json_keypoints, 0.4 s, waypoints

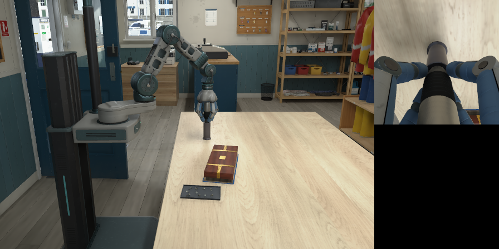R 524 204 882, -2 -8 -100, 54 -84 6, 34, tips 0 -30 158, 32 0 158, 0 23 158, -23 0 158. Base. Camera 430 -1495 1374, -1 95 -30, 100 1 -1
{"arm": {"points": [525.9, 213.7, 1001.3, 509.0, 226.1, 880.1, 538.2, 181.2, 883.3], "thumb": [0.0, -29.9, 157.6], "index": [31.8, 0.0, 158.2], "middle": [0.0, 22.8, 157.8], "ring": [-22.6, 0.0, 157.8]}, "base": [0.0, 0.0, 0.000]}

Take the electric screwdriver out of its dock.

{"arm": {"points": [525.9, 213.3, 1000.3, 514.3, 217.1, 879.7, 532.8, 188.7, 881.8], "thumb": [0.0, -17.9, 152.6], "index": [11.5, 0.0, 149.2], "middle": [0.0, 1.6, 148.0], "ring": [-2.0, 0.0, 147.8]}}
